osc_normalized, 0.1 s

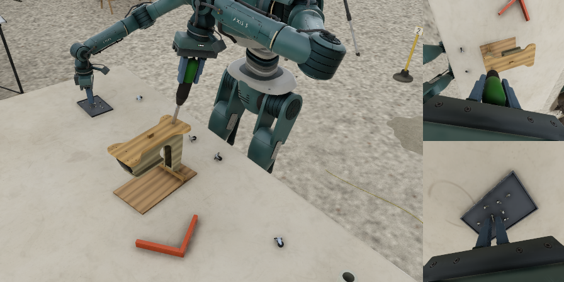R 488 -446 29, 0 0 -100, 43 90 0, 11. L 404 167 345, 21 -14 -97, 94 -23 24, 34. Base. Camera 903 918 800, -49 -64 -60, -79 61 0

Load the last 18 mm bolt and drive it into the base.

[0.000, 0.000, 0.000, 0.000, 0.000, 0.000, 0.81, -0.006, 0.017, 0.000, -0.022, -0.013, 0.001, 1.00, 0.000, 0.000, 0.000]
